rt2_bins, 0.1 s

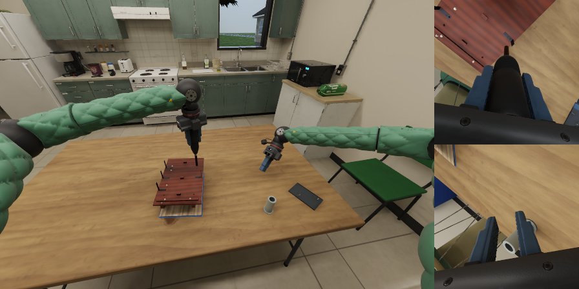R 671 -349 907, -38 56 -74, 37 -65 -67, 24. L 695 -5 1115, 0 0 -100, 40 -92 0, 36. Base. Camera 151 -18 1492, 79 -13 -60, -16 -99 0

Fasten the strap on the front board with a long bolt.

0 123 118 127 113 134 110 199 128 130 121 128 128 143 195 128 128 128
